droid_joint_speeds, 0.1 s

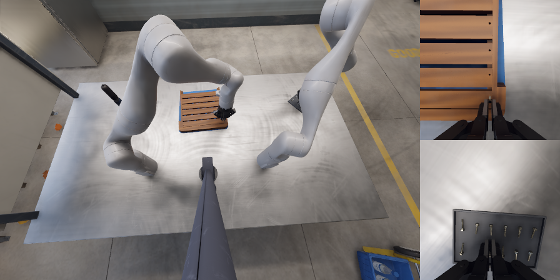R joints -16 49 39 100 -42 46 27, 429 -639 28, 0 0 -100, -76 -65 -1, 2. L joints 67 43 12 92 -12 46 -52, 321 -111 65, 0 0 -100, 5 -100 0, 5. Camera -104 -3 800, 36 -2 -93, -6 -100 0

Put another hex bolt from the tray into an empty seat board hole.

[0.00, 0.00, 0.00, 0.00, 0.00, 0.00, 0.00, 1.00, 0.00, 0.00, 0.00, 0.00, 0.00, 0.00, 0.00, 1.00]
